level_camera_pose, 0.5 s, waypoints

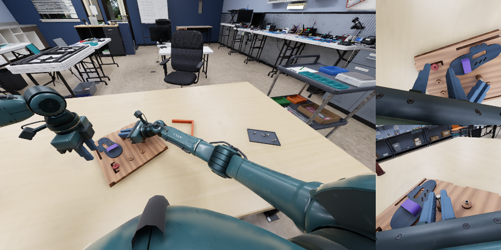R -318 436 427, -95 28 13, 14 -1 99, 11. L -341 366 265, 0 100 0, -20 0 98, 32. Base. Head -12 42. Camera 498, 0 67 75, 100 0 0
R420609357405528513514499599011 L415592316500600500480500598032 B500500500 E500500

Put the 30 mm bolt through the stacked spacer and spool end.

R421610357405527513513499599000
